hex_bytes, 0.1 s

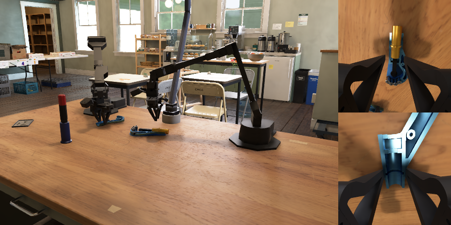R -345 429 1386, 0 100 1, 82 1 -57, 35. L -60 366 1256, 2 100 3, -20 4 -98, 34. Camera 450, 0 26 96, 100 0 0

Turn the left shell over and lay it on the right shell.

7F88057AD7F97EF7FB9F07F582D7DB86C8307AC6DE
